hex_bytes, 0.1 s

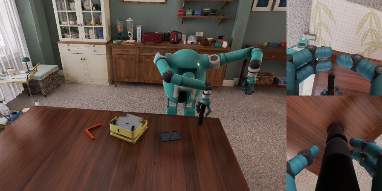R 484 814 1285, -2 100 1, -60 -1 80, 51, tips 0 -35 145, 12 33 146, -12 33 147. L 806 647 1309, 0 100 0, 8 0 -100, 5, tips 0 12 129, 12 -11 131, -12 -10 130. Base. Camera 922, 0 46 89, 100 -1 0

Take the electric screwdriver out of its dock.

805803802800800800990800800800800800800800800800800800800800800800F49800800800800800800800800800800800800
